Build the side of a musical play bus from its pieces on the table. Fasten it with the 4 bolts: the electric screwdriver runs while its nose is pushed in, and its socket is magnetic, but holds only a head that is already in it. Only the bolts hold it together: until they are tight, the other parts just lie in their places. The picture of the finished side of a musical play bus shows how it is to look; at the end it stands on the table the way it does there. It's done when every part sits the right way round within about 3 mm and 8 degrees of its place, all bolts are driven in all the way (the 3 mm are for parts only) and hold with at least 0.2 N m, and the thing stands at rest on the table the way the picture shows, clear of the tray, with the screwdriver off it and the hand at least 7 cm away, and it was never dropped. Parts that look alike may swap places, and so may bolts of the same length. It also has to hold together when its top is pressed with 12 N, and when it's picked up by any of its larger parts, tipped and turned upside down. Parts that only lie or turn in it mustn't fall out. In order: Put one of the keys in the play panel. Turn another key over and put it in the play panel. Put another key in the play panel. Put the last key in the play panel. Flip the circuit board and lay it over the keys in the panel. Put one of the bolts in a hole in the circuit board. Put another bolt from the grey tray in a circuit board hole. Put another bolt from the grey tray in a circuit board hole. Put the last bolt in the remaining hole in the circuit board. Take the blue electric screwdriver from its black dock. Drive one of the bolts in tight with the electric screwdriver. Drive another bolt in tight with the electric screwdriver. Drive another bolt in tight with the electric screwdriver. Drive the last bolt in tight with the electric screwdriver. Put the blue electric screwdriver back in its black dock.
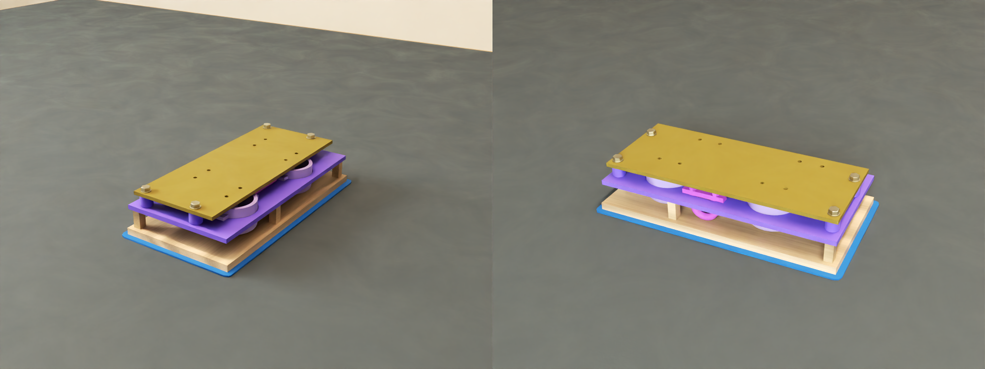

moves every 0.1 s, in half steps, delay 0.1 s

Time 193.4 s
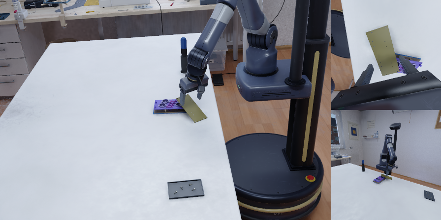C531 R511714619484595528413500451075e561598647

R500522500
R500528500
R502524500
R502518500500500498500
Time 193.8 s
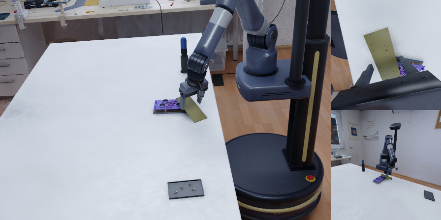C531 R511719619485595528413500451075e559601645

R500512502
R500508502
hold
hold
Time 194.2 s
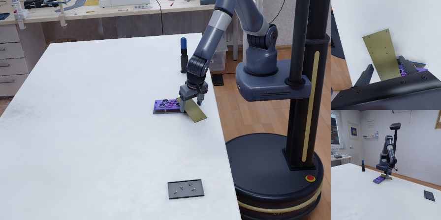C531 R511722619486595528413501451075e558602643

R502500500500500502460
R501500502500500502460
R501498502500500500460
R500498502500500500460
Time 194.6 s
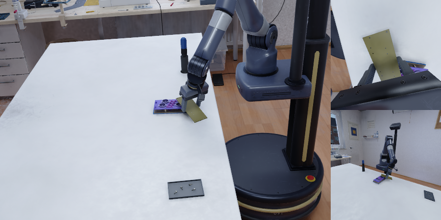C531 R511722619485595528413501451063e558602643

R500498502500500500490
R500498502500500500490
R502498500500500500490
hold
hold
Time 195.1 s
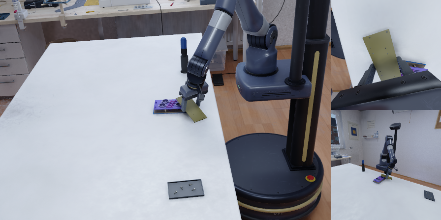C531 R511722619485595528413501451062e558602643

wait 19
R500498502
R500496502
R501494502
R501492502
R499486504499498498500
R492478506497490493500
